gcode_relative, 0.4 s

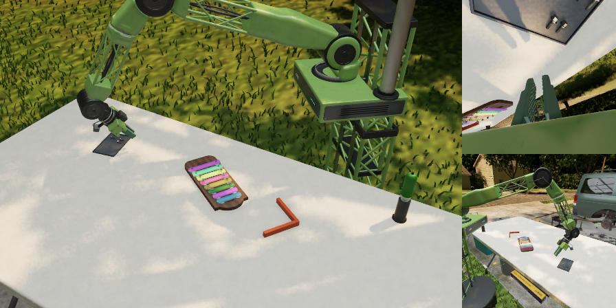R 840 -56 59, -55 -26 -80, 22 -96 17, 14. Base. Camera 732 1566 1123, -14 -80 -59, -99 17 1

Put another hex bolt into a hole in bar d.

G91 G1 X32.3 Y-32.6 Z-0.4 A1.4 B4.3 C-15.6 S14.0
